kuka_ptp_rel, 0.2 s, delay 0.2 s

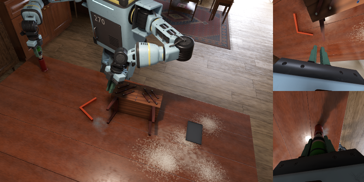R joints 75 62 -83 106 -104 80 104, 412 -339 155, -1 0 -100, -86 -51 1, 37. L joints 104 74 -104 126 -109 67 -133, 406 329 252, 34 -5 -94, 17 98 1, 12. Torso joints 512. Base. Camera 936 823 1019, -59 -36 -73, -60 79 9

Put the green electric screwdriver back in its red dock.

R: PTP_REL {A1 -0.51, A2 -0.24, A3 -0.19, A4 -0.51, A5 -0.40, A6 -0.60, A7 -0.15}
R: GRIP(0.0)
